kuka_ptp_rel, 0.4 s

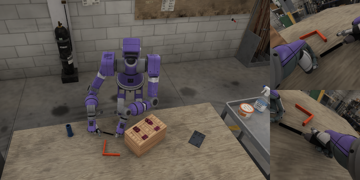R joints 21 29 1 110 28 -65 11, 462 -286 -11, 1 9 -100, 100 -1 1, 0, tips 65 96 78, 21 30 74, 6 27 62, -11 25 61. L joints 48 4 -51 94 -1 -68 56, 479 -109 -5, 1 -27 -96, -100 8 -3, 0, tips 18 -40 105, 19 -54 107, 6 -45 64, -10 -43 57. Torso joints 417. Base. Camera 1537 -10 1386, -76 3 -64, 1 100 3

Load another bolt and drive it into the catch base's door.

R: PTP_REL {A1 0.18, A2 -0.98, A3 -0.57, A4 0.64, A5 -1.40, A6 -0.63, A7 1.10}
R: SET_index({index_x -0.1, index_y -1.6, index_z -3.8})
R: SET_middle({middle_x -0.6, middle_y 1.5, middle_z -1.7})
R: SET_ring({ring_x -0.1, ring_y 0.8, ring_z -5.9})
L: SET_thumb({thumb_x 0.0, thumb_y 1.5, thumb_z 0.5})
L: SET_index({index_x -0.2, index_y -1.5, index_z 0.6})
